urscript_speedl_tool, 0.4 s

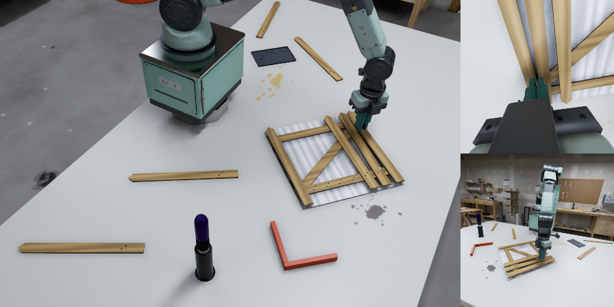R 397 905 990, 0 100 2, -97 0 -26, 5. Camera 958, 0 72 69, 100 0 0

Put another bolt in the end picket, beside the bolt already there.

speedl(in_tool([0.064, 0.007, -0.037, 0.00, 0.00, -0.02]), a=5)
rq_move(240)
